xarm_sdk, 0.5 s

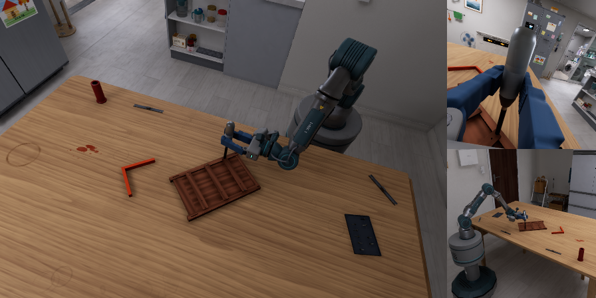R 477 -434 162, -10 -99 0, -99 10 -1, 29. Base. Camera 1111 -303 887, -60 -13 -79, -32 94 9
arm.set_servo_cartesian([477.0, -433.8, 161.7, -105.3, -89.3, -170.6])
arm.set_gripper_position(275)
base.move(0.0, 0.0, 0.0)

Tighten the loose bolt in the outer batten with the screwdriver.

arm.set_servo_cartesian([476.8, -433.3, 157.1, -109.8, -89.5, -166.2])
arm.set_gripper_position(0)
base.move(0.0, 0.2, 0.0)
